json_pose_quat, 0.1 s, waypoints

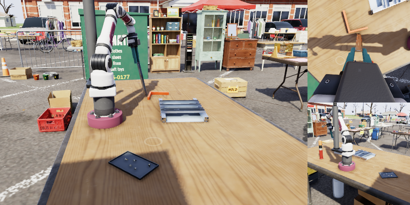R 208 410 233, 15 -11 -98, -56 -83 1, 23. Camera 49 -1078 455, 17 93 -32, 98 -18 0
{"arm": {"position": [0.208, 0.410, 0.233], "rotation": [0.033, 0.953, -0.289, 0.087], "gripper": 0.023}}

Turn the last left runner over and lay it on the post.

{"arm": {"position": [0.198, 0.416, 0.233], "rotation": [0.048, 0.944, -0.288, 0.152], "gripper": 0.022}}
